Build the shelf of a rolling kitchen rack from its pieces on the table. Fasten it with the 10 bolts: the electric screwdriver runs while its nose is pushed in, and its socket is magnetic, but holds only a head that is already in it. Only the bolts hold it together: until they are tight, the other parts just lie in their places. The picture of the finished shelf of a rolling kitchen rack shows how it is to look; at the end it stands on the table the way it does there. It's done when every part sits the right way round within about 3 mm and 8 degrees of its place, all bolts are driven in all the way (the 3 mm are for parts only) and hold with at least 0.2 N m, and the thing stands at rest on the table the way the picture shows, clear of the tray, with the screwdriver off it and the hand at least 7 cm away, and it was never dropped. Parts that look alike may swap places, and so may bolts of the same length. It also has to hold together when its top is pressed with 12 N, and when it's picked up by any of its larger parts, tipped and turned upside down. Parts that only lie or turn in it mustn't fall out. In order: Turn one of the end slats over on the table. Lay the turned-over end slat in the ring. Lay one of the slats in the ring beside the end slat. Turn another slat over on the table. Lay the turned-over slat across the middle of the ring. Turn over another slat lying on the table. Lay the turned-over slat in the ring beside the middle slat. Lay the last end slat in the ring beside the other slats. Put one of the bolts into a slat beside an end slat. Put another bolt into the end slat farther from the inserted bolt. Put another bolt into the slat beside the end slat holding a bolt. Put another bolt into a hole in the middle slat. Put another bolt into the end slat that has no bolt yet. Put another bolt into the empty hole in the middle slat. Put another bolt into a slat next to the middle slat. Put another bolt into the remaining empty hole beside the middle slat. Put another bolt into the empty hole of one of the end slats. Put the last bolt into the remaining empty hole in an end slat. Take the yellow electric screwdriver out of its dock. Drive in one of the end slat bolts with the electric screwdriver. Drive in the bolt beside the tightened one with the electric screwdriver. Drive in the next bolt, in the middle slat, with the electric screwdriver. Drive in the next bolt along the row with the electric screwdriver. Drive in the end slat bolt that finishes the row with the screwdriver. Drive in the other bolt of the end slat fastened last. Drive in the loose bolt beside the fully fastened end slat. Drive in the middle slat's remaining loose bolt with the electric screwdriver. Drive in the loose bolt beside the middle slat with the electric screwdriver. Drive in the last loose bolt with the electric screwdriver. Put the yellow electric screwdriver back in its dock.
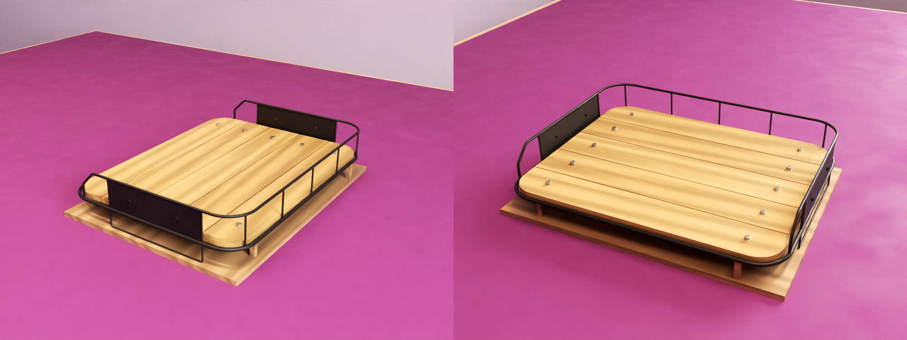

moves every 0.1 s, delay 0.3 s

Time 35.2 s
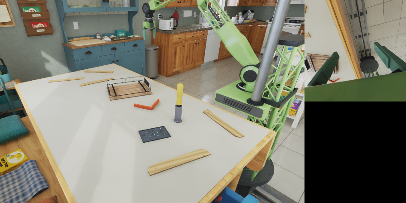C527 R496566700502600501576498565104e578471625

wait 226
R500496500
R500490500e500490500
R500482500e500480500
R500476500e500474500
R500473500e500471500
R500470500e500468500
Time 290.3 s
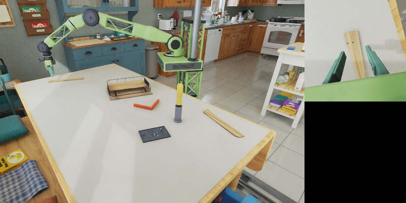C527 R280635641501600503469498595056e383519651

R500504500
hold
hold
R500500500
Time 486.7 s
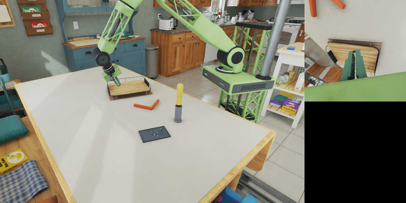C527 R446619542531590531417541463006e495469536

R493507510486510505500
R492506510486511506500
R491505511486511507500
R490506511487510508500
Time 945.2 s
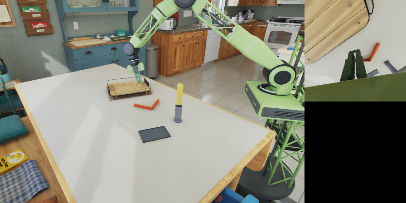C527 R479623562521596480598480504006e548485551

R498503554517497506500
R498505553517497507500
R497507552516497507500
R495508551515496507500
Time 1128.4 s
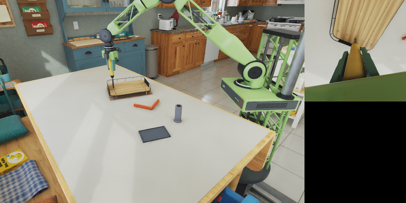C527 R428603577500600500583500444034e524479560

R500505499
R499506499
R499506499
hold
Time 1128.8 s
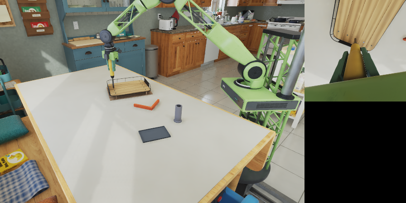C527 R428604577500600501583501444034e524479560

R499506500
hold
R499505500
R500506500
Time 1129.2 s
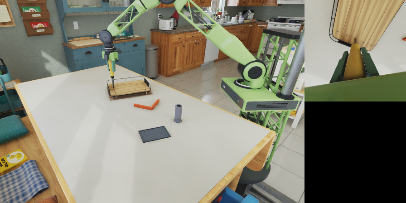C527 R428605577501600500583500444034e523479560

hold
R499507500
hold
hold
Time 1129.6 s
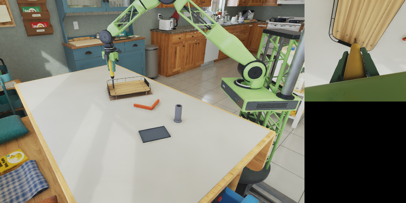C527 R428605577501600500583500444034e523480560

hold
hold
hold
hold
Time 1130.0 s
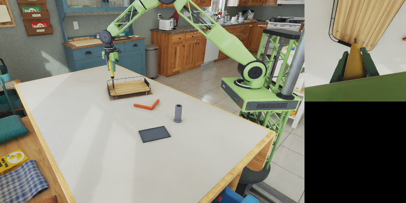C527 R428605577501600500583499444034e523480560

hold
hold
hold
hold
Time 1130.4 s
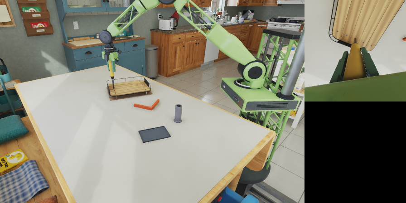C527 R428605577501600500583499444034e523480560

R499507500
hold
R499506500
hold
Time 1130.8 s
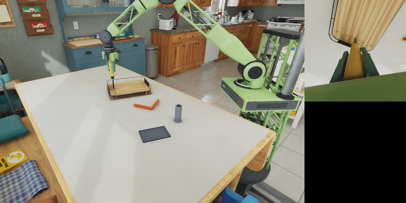C527 R428605577501600500583500444034e523480560

hold
hold
R499506500
hold
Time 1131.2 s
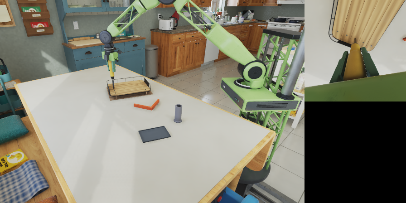C527 R428605577501600500583499444034e523480560

R499507500
hold
R499506500
hold
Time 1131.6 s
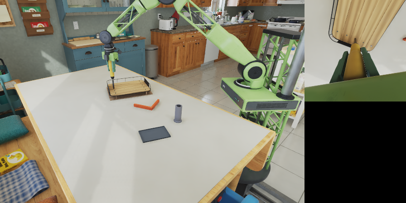C527 R428606577501600500583499444034e523480560

hold
hold
R499506500
hold
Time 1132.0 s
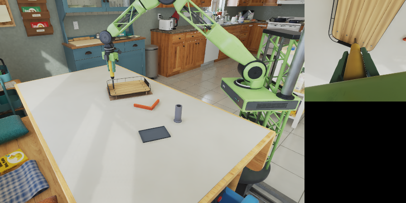C527 R428606577501600500583499444034e523480560

hold
hold
R500506500
hold
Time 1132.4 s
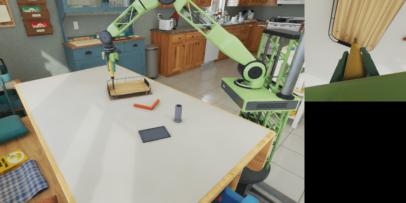C527 R428606577501600500583499444034e523480560

hold
R499506500
hold
hold
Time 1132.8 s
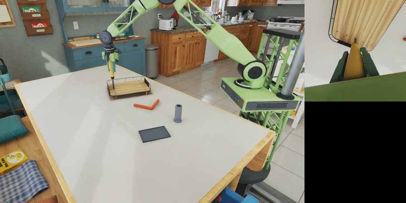C527 R428606577501600500583500444034e523480560

hold
hold
R499506500
hold
